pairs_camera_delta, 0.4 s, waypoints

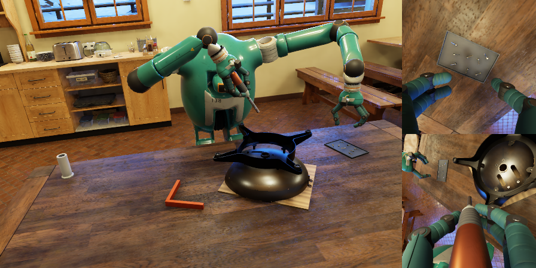R 159 -161 1069, 59 70 41, -65 71 -28, 19, tips 0 -19 145, 12 17 146, -12 17 146. L 616 -40 1208, 10 91 39, -68 -22 69, 60, tips 0 44 144, 12 -33 134, -12 -34 135. Base. Camera 614, -8 -91 -41

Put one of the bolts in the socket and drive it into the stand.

R: position x=+0 y=-2 z=-1 grip=-14 thumb thumb_x=+0 thumb_y=+16 thumb_z=-7 index index_x=+0 index_y=-10 index_z=-4 middle middle_x=+0 middle_y=-12 middle_z=-4 | L: position x=-8 y=+19 z=+20 rotation rx=-1.5 ry=-4.0 rz=-3.5 grip=-31 thumb thumb_x=+0 thumb_y=-15 thumb_z=-15 index index_x=+0 index_y=+19 index_z=-4 middle middle_x=+0 middle_y=+19 middle_z=-5 | base forward=+0 left=+0 turn_left=+0.0
